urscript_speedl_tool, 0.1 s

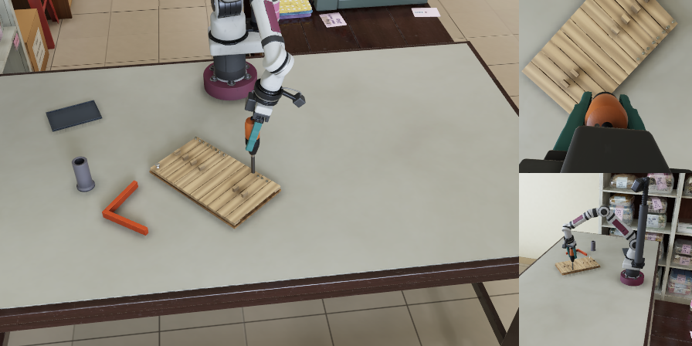R -29 997 1215, -27 96 2, 5 0 100, 37. Camera 1130, 0 67 74, 100 1 0

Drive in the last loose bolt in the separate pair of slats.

speedl(in_tool([0.000, 0.000, 0.000, 0.00, 0.00, 0.00]), a=5)
rq_move(168)
